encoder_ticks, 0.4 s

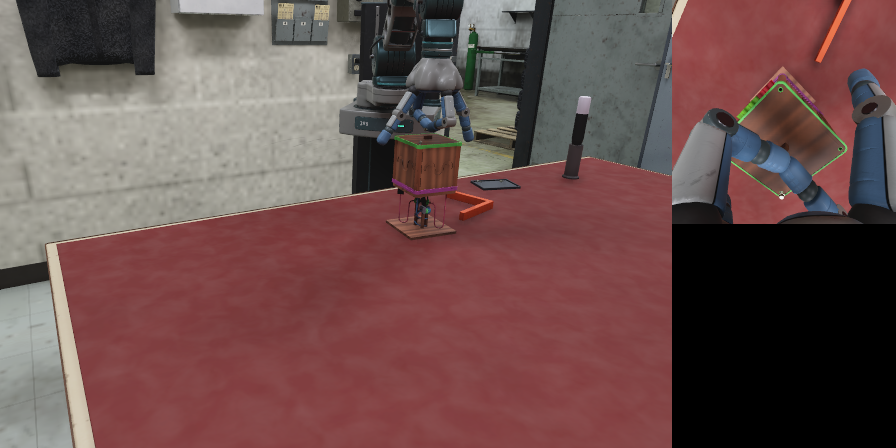R joints -24 4 42 65 0 74 -19, 669 232 960, 0 0 -100, 79 62 0, 0, tips 0 -6 127, 97 0 156, 0 7 127, -109 0 151. Torso joints 585. Base. Camera 1744 328 1169, -90 -25 -36, -27 96 2
1773,2098,2521,2787,2052,2885,1832,0,0,-6,127,97,0,156,0,7,127,-109,0,151,585,0,0,2048

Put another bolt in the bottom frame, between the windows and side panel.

1773,2098,2526,2798,2052,2870,1833,0,0,-4,125,97,0,156,0,4,124,-109,0,150,585,0,0,2048
